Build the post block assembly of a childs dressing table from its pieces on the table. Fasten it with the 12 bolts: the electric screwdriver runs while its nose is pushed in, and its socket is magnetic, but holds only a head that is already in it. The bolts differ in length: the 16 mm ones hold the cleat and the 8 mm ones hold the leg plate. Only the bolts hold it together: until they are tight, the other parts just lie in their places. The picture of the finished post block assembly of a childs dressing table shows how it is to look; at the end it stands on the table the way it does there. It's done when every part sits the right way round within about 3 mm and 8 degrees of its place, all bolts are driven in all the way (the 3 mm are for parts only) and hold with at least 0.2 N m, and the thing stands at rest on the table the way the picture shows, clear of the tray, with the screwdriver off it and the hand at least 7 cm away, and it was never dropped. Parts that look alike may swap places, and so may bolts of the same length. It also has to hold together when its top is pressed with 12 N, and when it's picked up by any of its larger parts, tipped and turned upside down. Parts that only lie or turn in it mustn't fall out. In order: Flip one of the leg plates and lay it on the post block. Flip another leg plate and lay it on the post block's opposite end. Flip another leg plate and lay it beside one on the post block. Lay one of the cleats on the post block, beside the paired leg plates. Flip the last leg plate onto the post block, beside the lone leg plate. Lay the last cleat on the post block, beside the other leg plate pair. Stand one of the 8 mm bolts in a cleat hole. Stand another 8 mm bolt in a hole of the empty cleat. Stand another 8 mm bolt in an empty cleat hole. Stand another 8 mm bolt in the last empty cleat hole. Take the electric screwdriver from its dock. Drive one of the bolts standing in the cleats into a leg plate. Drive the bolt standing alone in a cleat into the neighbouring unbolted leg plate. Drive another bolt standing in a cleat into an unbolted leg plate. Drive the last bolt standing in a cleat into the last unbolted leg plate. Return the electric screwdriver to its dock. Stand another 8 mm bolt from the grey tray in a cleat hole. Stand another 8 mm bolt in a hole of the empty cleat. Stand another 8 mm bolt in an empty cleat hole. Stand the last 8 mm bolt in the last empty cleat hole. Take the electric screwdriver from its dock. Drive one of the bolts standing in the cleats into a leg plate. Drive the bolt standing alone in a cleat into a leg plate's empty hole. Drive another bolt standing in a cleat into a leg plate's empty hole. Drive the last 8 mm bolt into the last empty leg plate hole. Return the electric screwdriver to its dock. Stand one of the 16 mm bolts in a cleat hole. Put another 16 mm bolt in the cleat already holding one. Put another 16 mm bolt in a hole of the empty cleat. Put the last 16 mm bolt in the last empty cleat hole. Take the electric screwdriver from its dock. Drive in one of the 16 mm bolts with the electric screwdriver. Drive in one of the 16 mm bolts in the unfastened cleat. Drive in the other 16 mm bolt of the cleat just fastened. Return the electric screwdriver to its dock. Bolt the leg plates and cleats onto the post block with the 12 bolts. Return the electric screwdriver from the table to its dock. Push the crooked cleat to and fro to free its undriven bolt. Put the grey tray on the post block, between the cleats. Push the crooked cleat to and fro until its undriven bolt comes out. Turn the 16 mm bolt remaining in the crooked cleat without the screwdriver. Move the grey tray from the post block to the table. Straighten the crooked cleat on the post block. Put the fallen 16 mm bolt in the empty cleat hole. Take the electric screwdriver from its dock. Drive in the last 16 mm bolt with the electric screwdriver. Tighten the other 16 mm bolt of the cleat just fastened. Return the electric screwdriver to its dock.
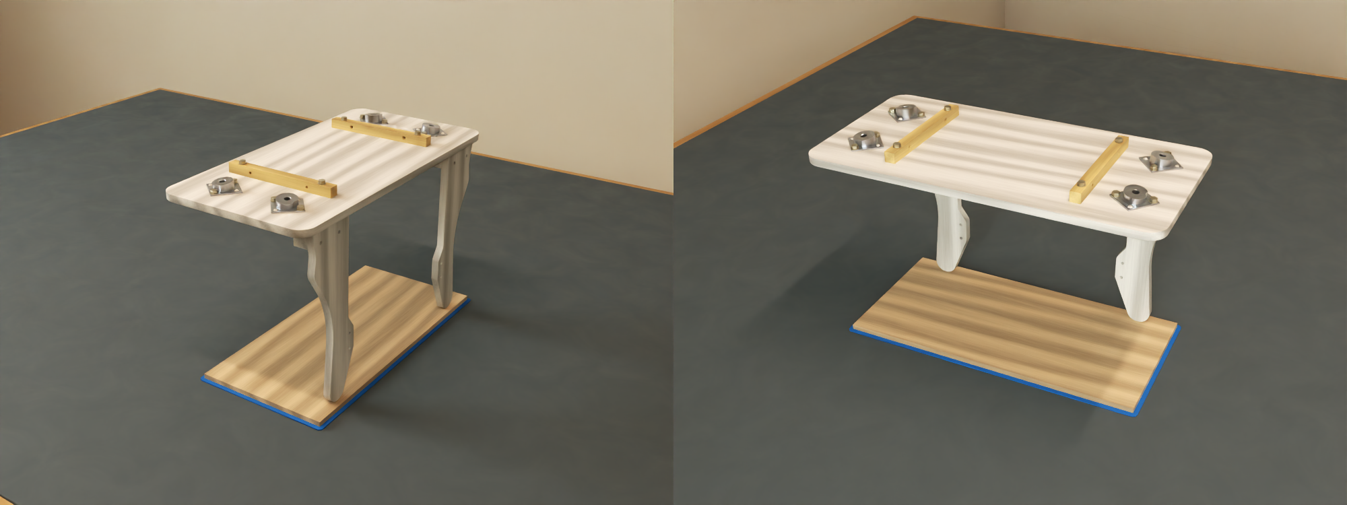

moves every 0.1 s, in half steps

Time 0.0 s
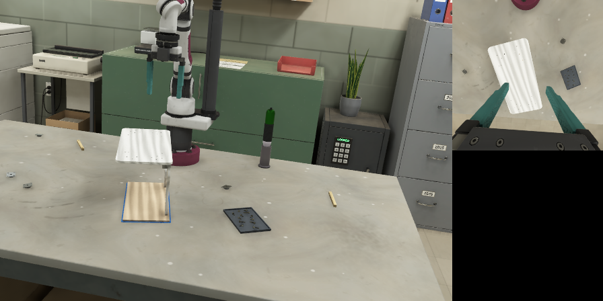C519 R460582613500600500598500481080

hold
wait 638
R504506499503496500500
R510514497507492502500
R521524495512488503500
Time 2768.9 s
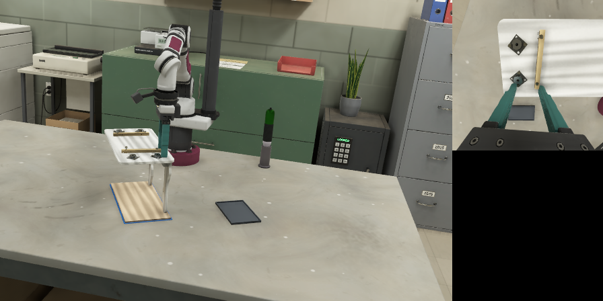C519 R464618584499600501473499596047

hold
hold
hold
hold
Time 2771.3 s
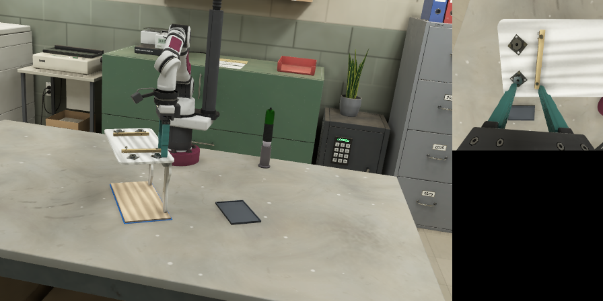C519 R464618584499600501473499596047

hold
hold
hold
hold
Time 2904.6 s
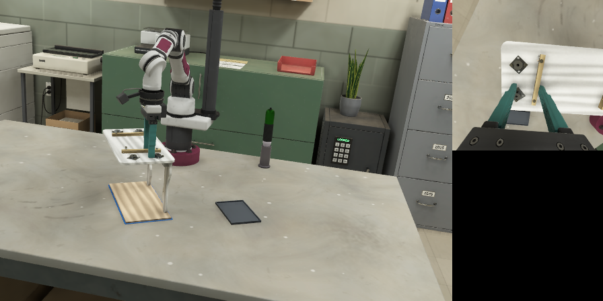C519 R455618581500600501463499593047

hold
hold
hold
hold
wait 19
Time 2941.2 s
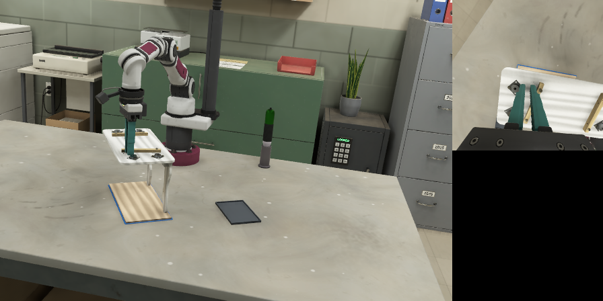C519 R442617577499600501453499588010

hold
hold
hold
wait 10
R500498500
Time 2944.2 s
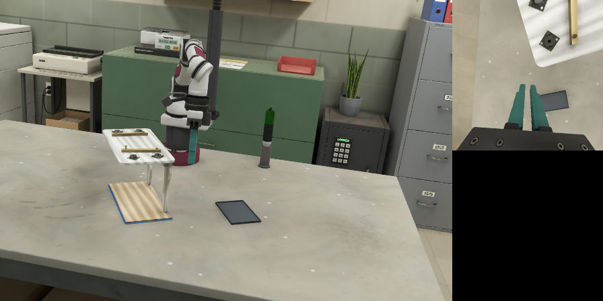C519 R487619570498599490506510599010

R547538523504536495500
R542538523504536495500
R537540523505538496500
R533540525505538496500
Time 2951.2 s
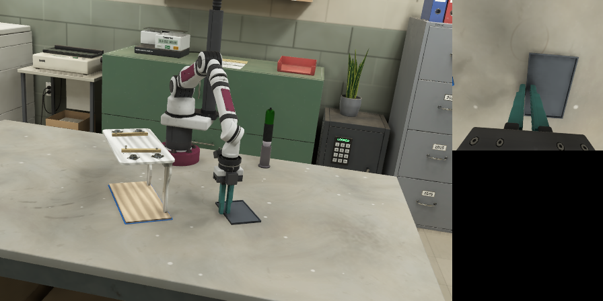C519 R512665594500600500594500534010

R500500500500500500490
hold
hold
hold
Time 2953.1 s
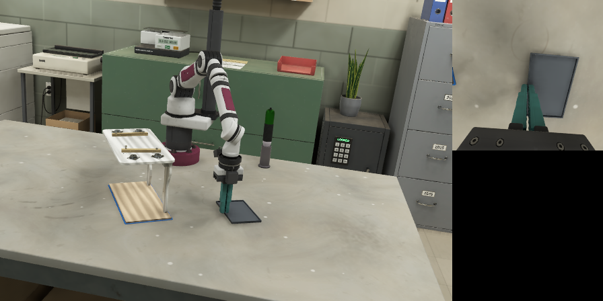C519 R512664594499600500594501534003

R503482500
hold
R502492499
hold
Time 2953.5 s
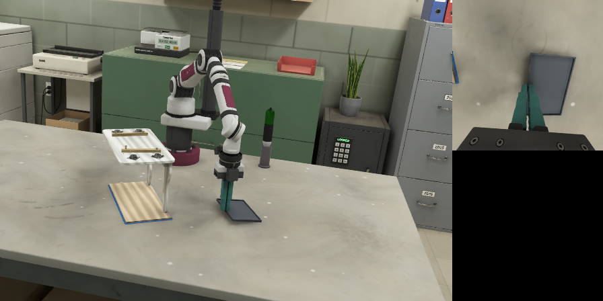C519 R512662594499600501594501534003

hold
hold
hold
hold
hold
hold
hold
hold
R500496500
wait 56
R500498500
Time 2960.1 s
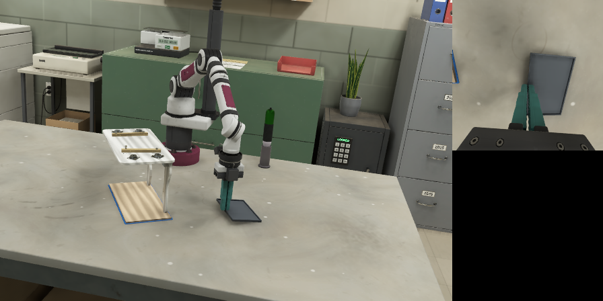C519 R512662594499600500594501534003

R500500500
R502504499
R502506499
R502506499
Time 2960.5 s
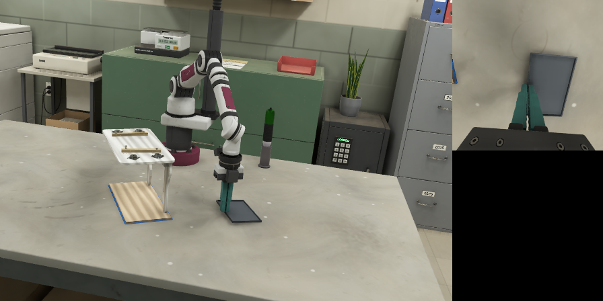C519 R512663594499600500594501534003

R503506500
R501504502
R500502500
R500502500
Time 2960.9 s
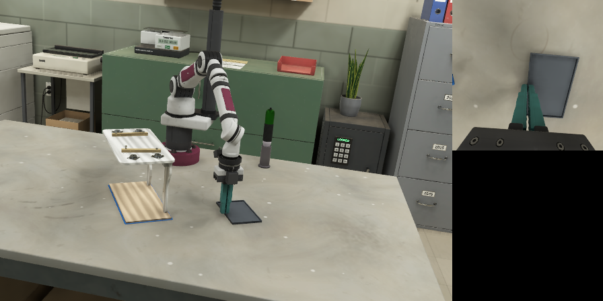C519 R512665594500600500594500534003

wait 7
R500502500500500500515
R500502500500500500507
hold
hold
hold
hold
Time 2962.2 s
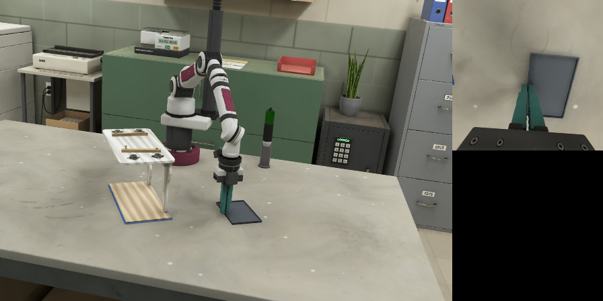C519 R512665594500600500594500534003

hold
hold
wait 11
R500494500
R501488502
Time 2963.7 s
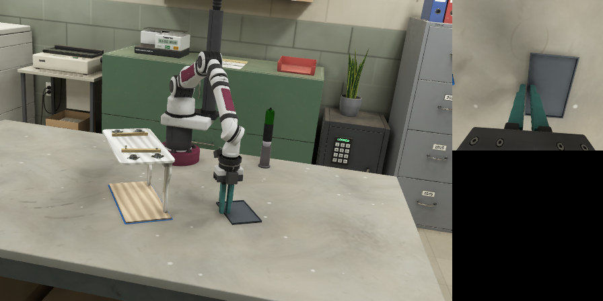C519 R512664594500600500594500534009

R505482504
R514480505
R526484508
R536488511
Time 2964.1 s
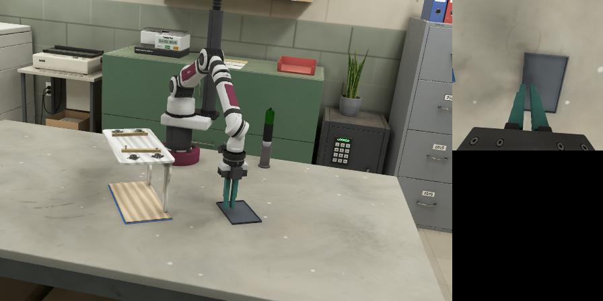C519 R516661595499600500594500534009

R540494513
R538496511
R530498510
R518500507
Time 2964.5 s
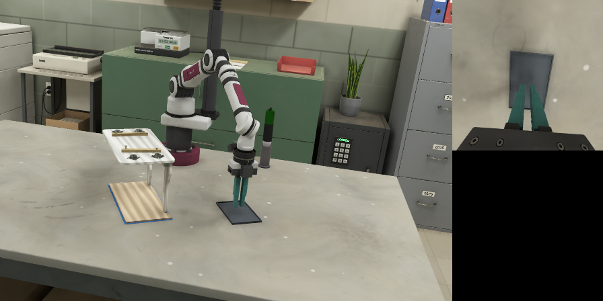C519 R523660597499600500594501534009

hold
R501500502500500500540
R500500500500500500540
R500500500500500500540
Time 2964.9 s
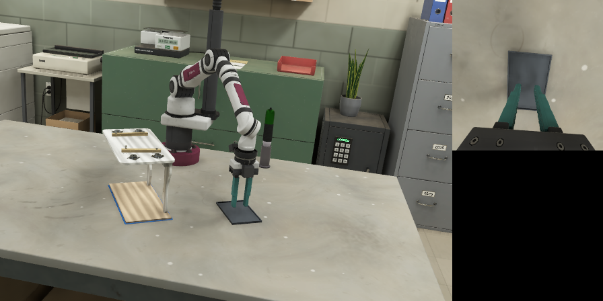C519 R524660598499600500594501534035

R500500500500500500530
hold
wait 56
R500502500
R500506500
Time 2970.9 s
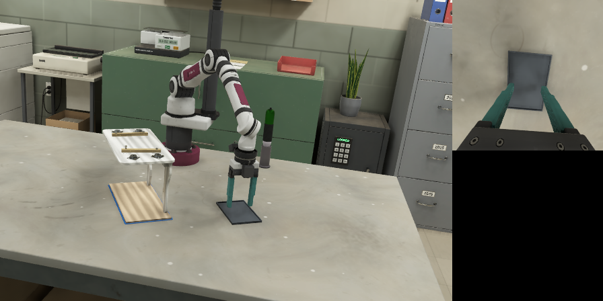C519 R524660598499600500594501534058

R497512500
R497518500
R498520501
R500518500
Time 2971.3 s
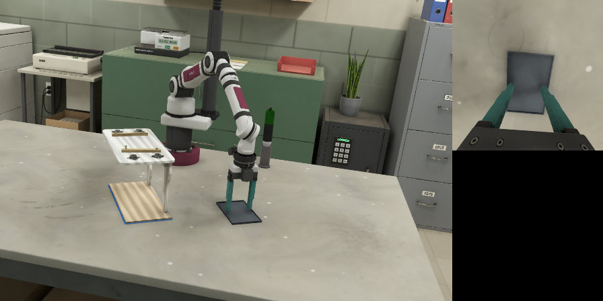C519 R523663598499600500594501534058

R500512500
R500508500
R500504500
hold
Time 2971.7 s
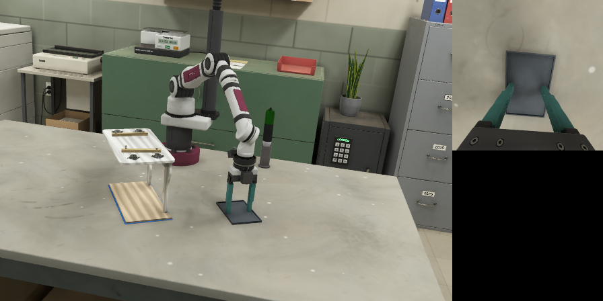C519 R523665598499600500594500534058

R500502500500500500522
hold
hold
hold
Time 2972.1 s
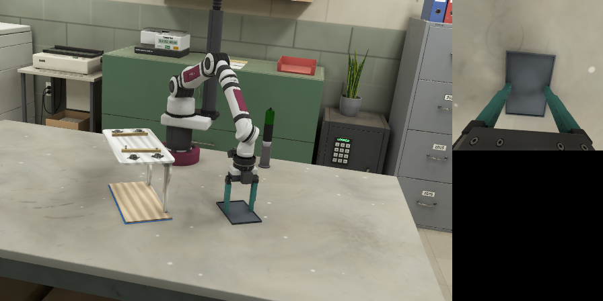C519 R523665598500600500594500534070

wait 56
R500500500
R500496500
R500492500
R500486500
R500484500
R500486500
hold
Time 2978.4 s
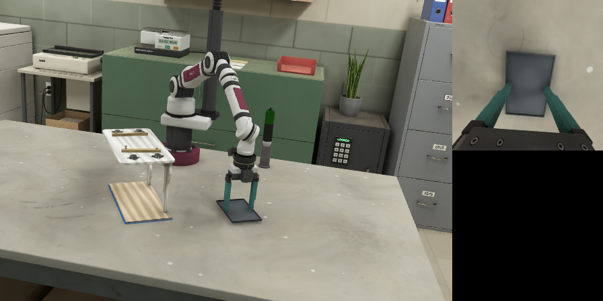C519 R523663598499600500594500534070

hold
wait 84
R500492500
R500488500
R500482500
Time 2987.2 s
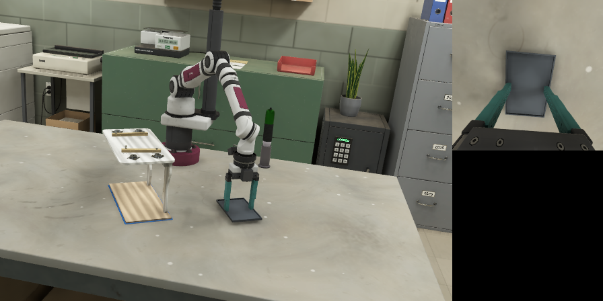C519 R523663598499600500594500534070

R497478500
R494470502
R491464502500502500500
R487458502
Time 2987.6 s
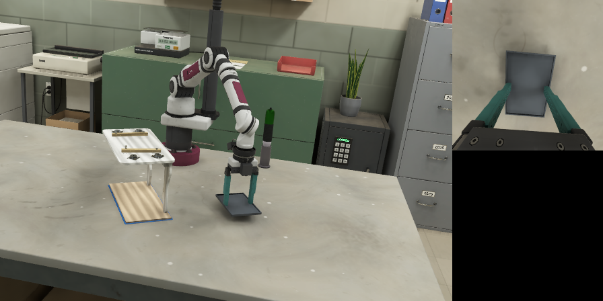C519 R522658598499600500594501534070

R484452505
R478446507500502500500
R472442506
R466440508500504500500
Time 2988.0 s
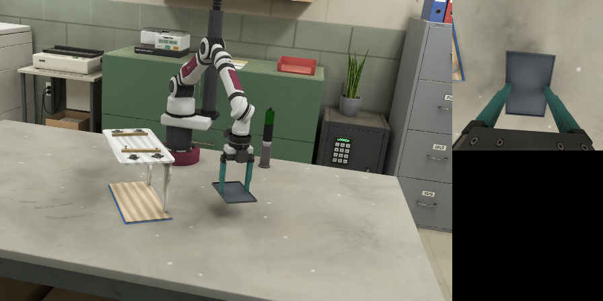C519 R518649599500600500594500533070

R462438509
R460440513500502500500
R460440513500502500500
R460440513500504500500
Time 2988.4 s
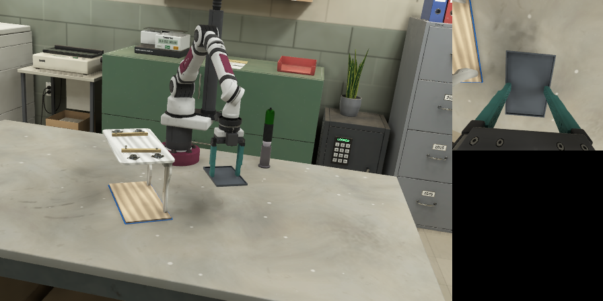C519 R509636602500600500595500531070

R457438509
R457438509501504502500
R456440511
R457444512500504500500
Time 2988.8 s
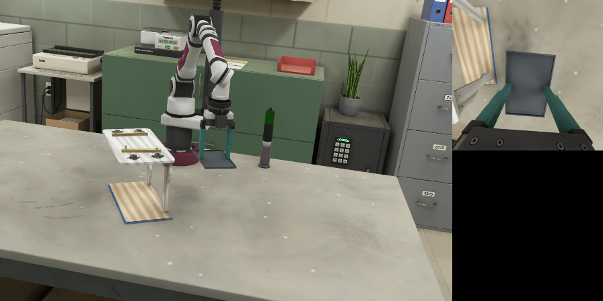C519 R501625604500600500596500529070

R455448513
R456454511500504500500
R454460509
R450468507501504502500
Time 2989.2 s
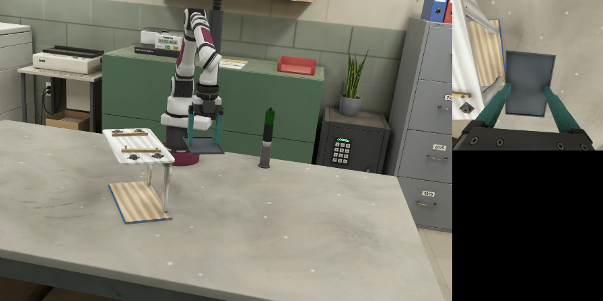C519 R491615606500600500597500526070

R446474505
R446482505500504500500
R445488503500504500500
R444494505500504500500
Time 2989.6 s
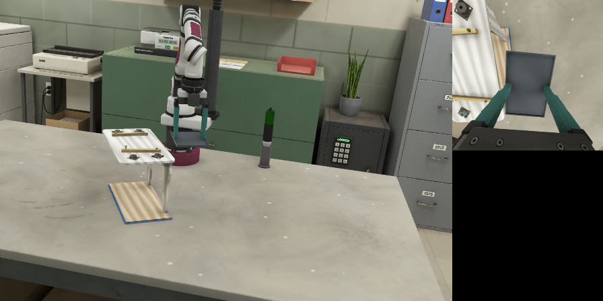C519 R481612607500600500597500524070

R444496505501504502500
R448498504500504503500
R452498503498504501500
R460500503
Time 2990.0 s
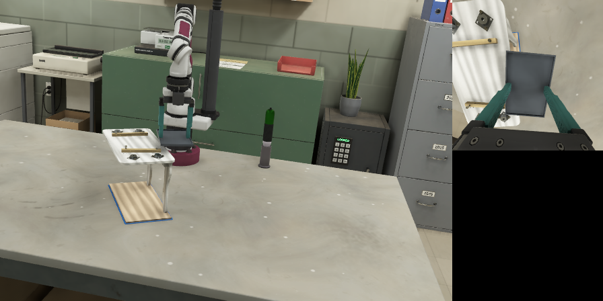C519 R470612608500600500598500521070

R468502504501502502500
R475502503501502502500
R482500503
R487500502
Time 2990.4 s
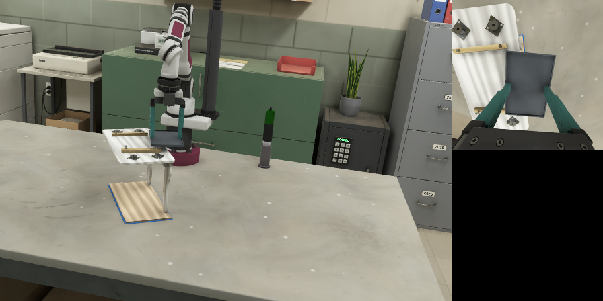C519 R463614609500600500598500520070

R493500500
R497500500500502500500
R500498500
hold
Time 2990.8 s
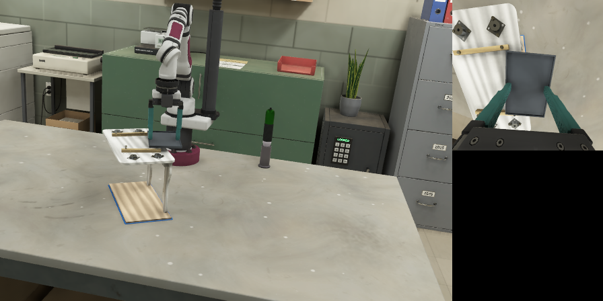C519 R462615609500600500598500519070

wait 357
R500496500
R498498501
R500500503
R501500502
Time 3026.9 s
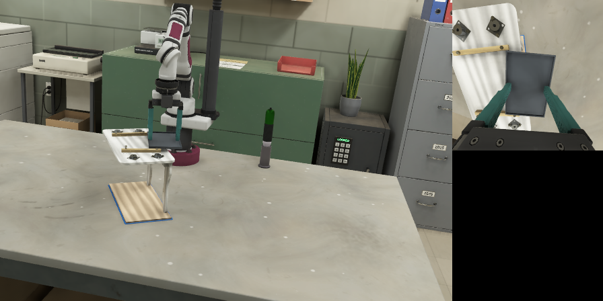C519 R462615609500600500598500519070

R500502500
R500502500
R500502500
R501502502
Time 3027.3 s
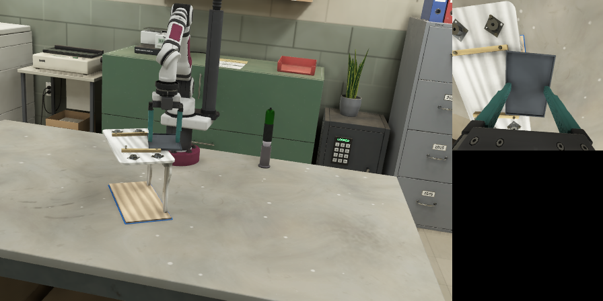C519 R462617609500600500598500519070

R500502500
hold
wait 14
R498498501
R497498500
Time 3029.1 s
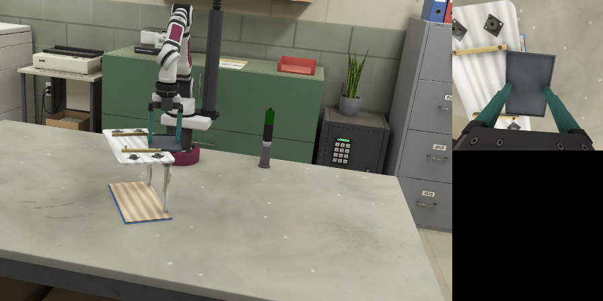C519 R462617609500600500598500519070

R494498499
R492498499
R492498499
R490498497
